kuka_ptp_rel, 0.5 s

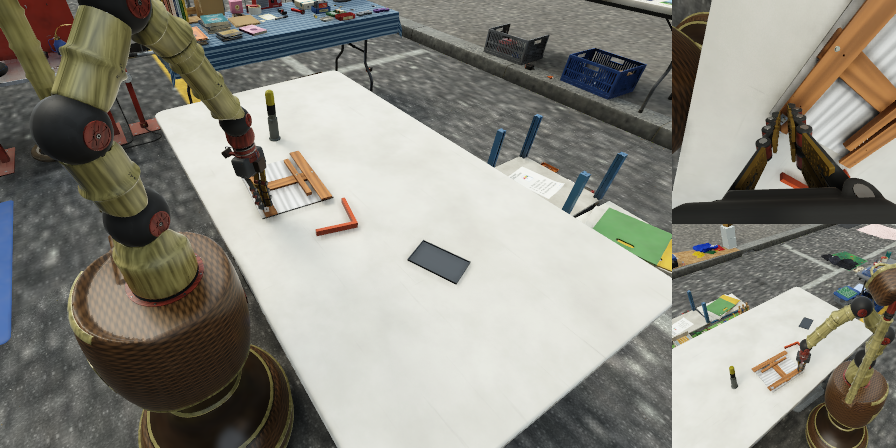R joints -36 -10 46 114 -16 30 107, 363 192 48, 10 -10 -99, 84 53 3, 11. Torso joints 112. Base. Camera 79 -734 814, 38 63 -68, 86 -52 -1

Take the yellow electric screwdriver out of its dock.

PTP_REL {A1 -0.03, A2 -1.78, A3 -1.92, A4 0.79, A5 1.28, A6 2.83, A7 -1.47}
